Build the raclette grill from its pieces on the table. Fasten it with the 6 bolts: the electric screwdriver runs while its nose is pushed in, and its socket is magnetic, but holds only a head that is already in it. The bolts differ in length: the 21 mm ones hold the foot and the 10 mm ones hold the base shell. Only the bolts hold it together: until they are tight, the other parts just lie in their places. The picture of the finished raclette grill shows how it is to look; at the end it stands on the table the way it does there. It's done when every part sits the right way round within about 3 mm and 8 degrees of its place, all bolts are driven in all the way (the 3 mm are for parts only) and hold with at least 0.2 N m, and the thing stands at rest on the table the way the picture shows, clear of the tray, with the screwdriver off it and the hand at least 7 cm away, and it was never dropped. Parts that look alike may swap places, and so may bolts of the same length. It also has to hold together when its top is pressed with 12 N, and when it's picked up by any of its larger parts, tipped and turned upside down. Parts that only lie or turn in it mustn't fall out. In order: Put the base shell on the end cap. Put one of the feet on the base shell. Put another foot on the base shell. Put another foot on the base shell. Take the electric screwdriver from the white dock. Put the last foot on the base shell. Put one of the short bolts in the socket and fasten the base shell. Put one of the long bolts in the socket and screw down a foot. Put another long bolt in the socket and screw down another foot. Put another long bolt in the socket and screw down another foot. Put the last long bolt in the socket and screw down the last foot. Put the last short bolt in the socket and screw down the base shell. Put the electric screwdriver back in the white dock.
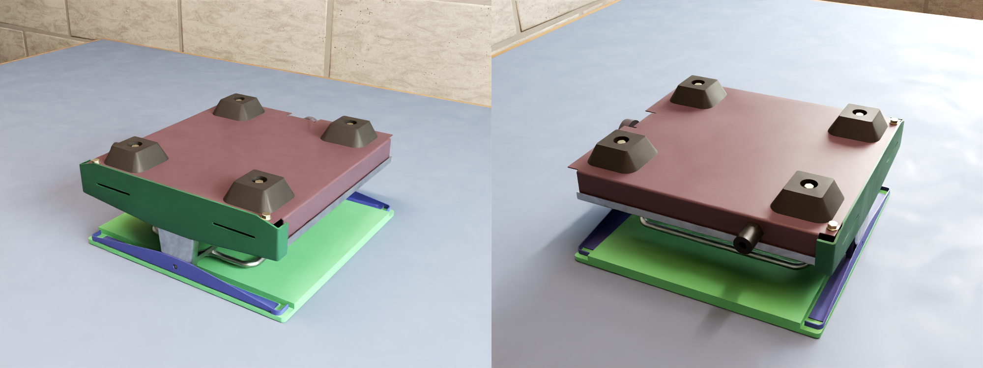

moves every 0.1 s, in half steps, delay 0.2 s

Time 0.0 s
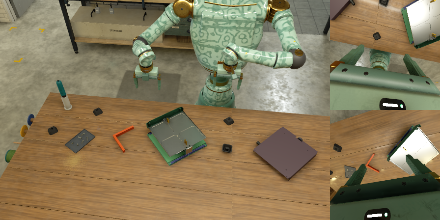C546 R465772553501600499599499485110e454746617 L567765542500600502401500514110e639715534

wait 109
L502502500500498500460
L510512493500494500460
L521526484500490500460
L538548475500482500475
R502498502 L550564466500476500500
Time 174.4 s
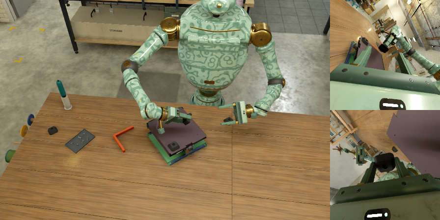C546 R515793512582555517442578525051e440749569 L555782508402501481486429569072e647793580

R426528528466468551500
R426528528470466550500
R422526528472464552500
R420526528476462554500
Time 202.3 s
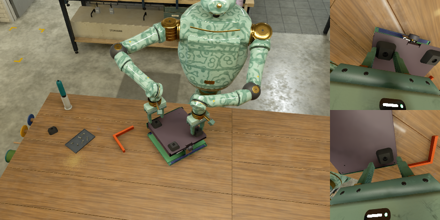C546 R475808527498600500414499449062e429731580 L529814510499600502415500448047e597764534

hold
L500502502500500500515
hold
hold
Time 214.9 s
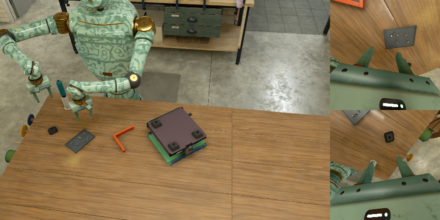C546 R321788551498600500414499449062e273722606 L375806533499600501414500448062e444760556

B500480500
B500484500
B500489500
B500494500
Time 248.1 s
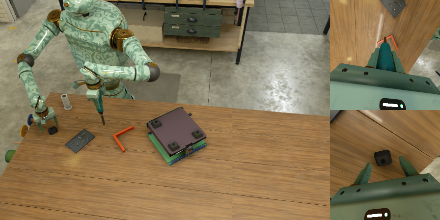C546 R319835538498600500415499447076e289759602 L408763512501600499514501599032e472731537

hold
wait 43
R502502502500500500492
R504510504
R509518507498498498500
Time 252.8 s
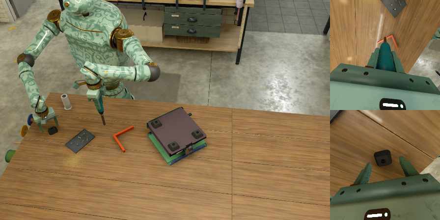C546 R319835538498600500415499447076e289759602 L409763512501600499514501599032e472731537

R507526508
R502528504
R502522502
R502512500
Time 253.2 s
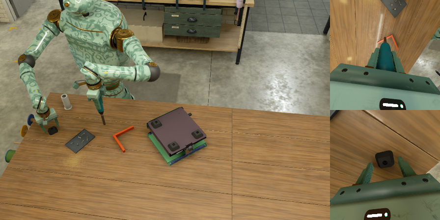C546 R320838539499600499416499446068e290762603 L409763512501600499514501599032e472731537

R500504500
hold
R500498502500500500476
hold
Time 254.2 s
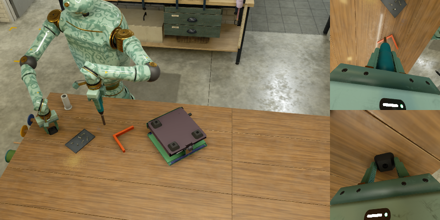C546 R320842539499600499416499446049e291764603 L409763512501600499514501599032e472731537

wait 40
R500494502
R498482502
R496466502
R496450502
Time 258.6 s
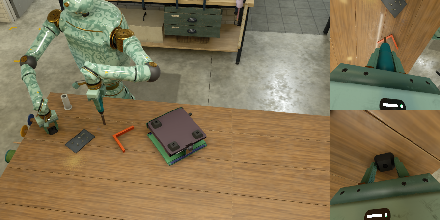C546 R320841539499600499416499446049e291763603 L409763512501600499514501599032e472731537

R500438502
R500428500
R502422502
R504420504
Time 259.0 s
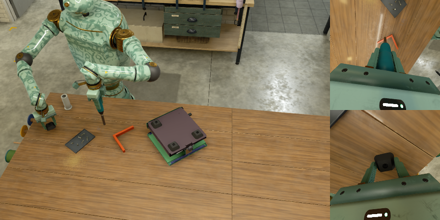C546 R320830539499600499416499446049e287758603 L409763512501600499514501599032e472731537

R504422504
R500426500
R496438500
R498454500
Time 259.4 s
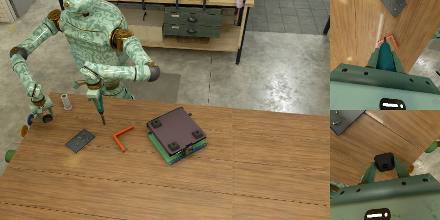C546 R320813539499600499416499446049e283748603 L409763512501600499514501599032e472731537

R498472502
R500488502
hold
hold
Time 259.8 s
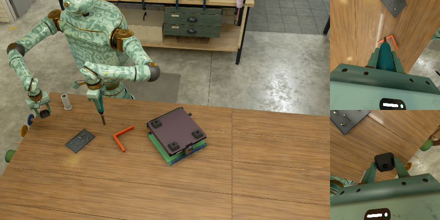C546 R320805539499600499416499446049e282742602 L409763512501600499514501599032e472731537

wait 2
B500500504
B500500514
B500500527
B500500540
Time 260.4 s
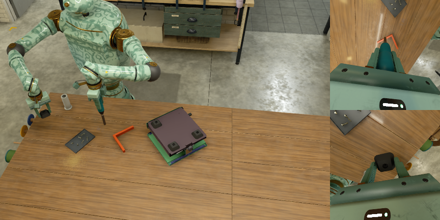C546 R321805538500600499416499445049e282742602 L410763512501600499513501599032e472731537

B500500552
L502498502 B500500562
B500500569
B500500574
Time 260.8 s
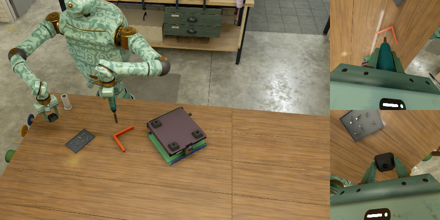C546 R336805530500600499424499435049e288742590 L428763516501600499500501600032e484731547

B500500577
B500500576
B500500572
B500500567
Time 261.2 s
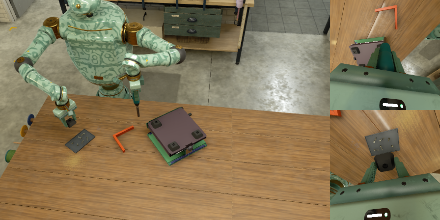C546 R363805521500600499440499420049e303742570 L456763527501600499478501598032e505731569

B500500558
B500500546
R498498500 B500500535
B500500522
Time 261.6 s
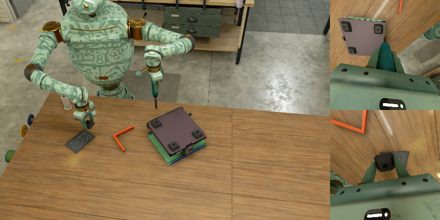C546 R388805519500600499456499410049e321742554 L478763541501600500461501592032e518731593

B500501509
B502507501
B504516499
B507526499
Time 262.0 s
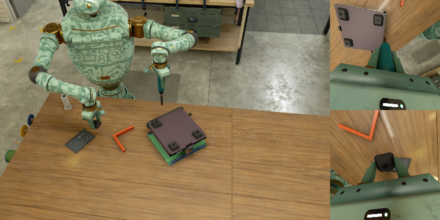C546 R395805518500600499461499408049e328742549 L484763546502600500456501590032e522731603

B510535498
B512544498
B513551498
B515556498
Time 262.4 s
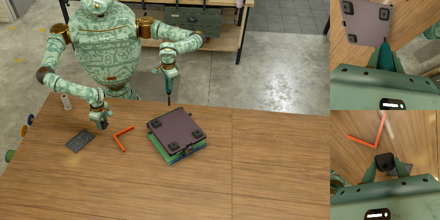C546 R407805516500600499461499408049e338742548 L496763544502600500456501590032e532731600

B516561499
B517564499
B517564498
B517563498
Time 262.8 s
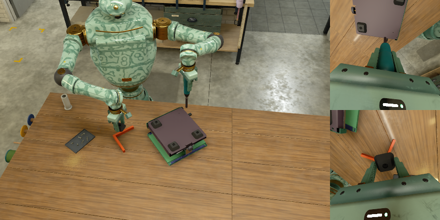C546 R432805512500600499460499408049e362742544 L521763539502600500456501590032e556731596

B516558499
B515555499
B513549499
B510540499
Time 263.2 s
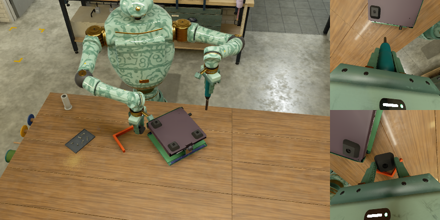C546 R458805507500600499460499408049e388742540 L547763534501600500457501590032e582731590

B508532499
B506521500
B503511500
hold
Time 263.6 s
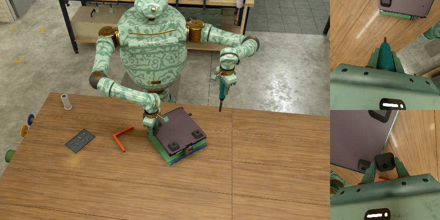C546 R474805505500600499460499409049e406742537 L563763531501600500457501590032e600731587

hold
hold
hold
hold
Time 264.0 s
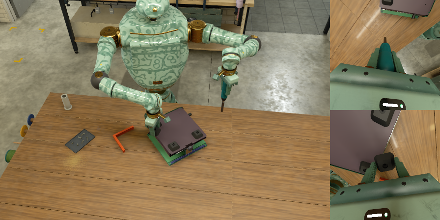C546 R475805504500600499460499409049e409742536 L564763531502600500457501590032e603731586

hold
hold
hold
hold
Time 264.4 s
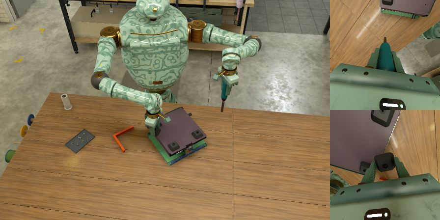C546 R475805504500600499460499409049e408742536 L564763531502600500457501590032e603731586

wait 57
R507498510500504500500
R518498523500510500500
R535500541500518500500
R551502562500526500500
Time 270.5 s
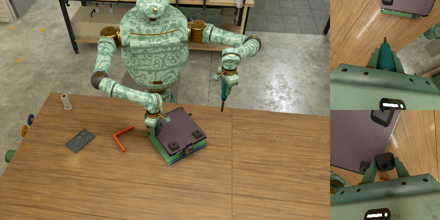C546 R476805505500600499459499409049e409742536 L564763531502600500457501590032e603731586

R562504576500532500500
R566506583500534500500
R569506587500534500500
R569504589500534500500
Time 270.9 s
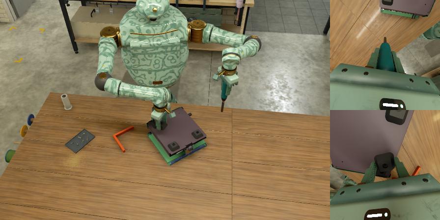C546 R485806516500600499443499418049e414744536 L564763531502600500457501590032e603731586

R569502587500536500500
R566500583502536498500
R553510568502530498500e551532518
R536528551500520500500
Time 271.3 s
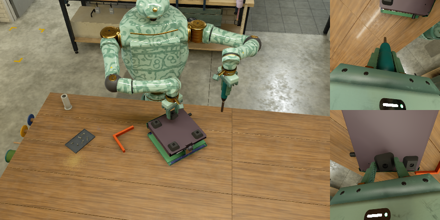C546 R500807534499600499424499435049e426749538 L564763531502600500457501590032e603731586

R518536531500512500500
R505532512
R498520502
R498508500
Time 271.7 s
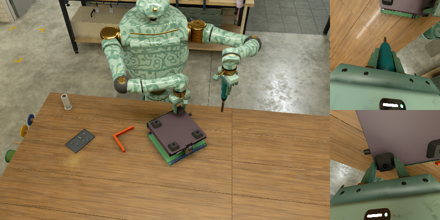C546 R508812546499600500414500449049e434755542 L564763531502600500457501590032e603731586

hold
hold
hold
hold
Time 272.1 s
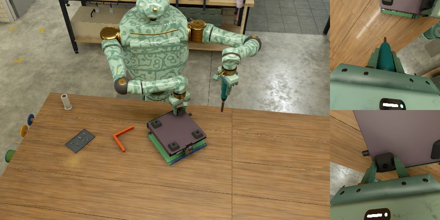C546 R508814546500600500414500449049e434757542 L564763531502600500457501590032e603731586

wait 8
R496506500498500500500
R494512500498500502500
R496514500e500496498
R498512500
R498506500
R498502500500500500514
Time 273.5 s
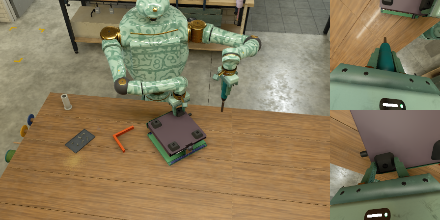C546 R507817546499600500414499449049e434757542 L564763531502600500457501590032e603731586

R498502500500500500513
hold
hold
hold
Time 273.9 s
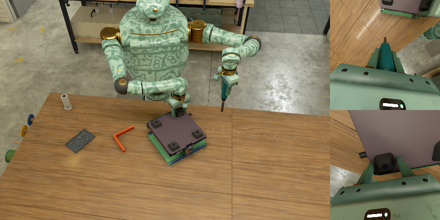C546 R507818545499600499414498449063e434757542 L564763531502600500457501590032e603731586

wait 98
R500496502 L494496500
R500488502 L478494498500498504500
R498474500500500500460 L453490493499496510500
R492454499500500500460 L421490488499494516500
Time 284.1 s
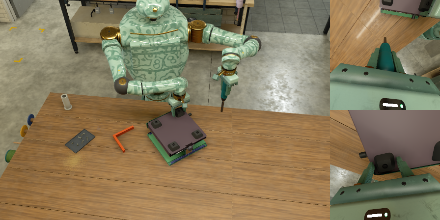C546 R507817545499600499414498449062e434757542 L563763531501600500457501590032e603731586

R478444498500500500460 L395492486499492520500
R441458490500498500484 L383494485500492522500
R409476485502494500500 L381496485498492524500
R394490482502492500500 L381496485498490524500e456524449
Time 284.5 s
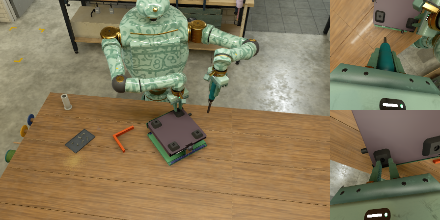C546 R504808545499600499414499449013e432752540 L546762528489599499453495588032e599731579

R393496486500492500500 L383496485500490524500
R393498488500492500500 L385498485502490524500
R393498490500492502500 L385502487500492526500
R395500488500494502500 L391512486500492524500
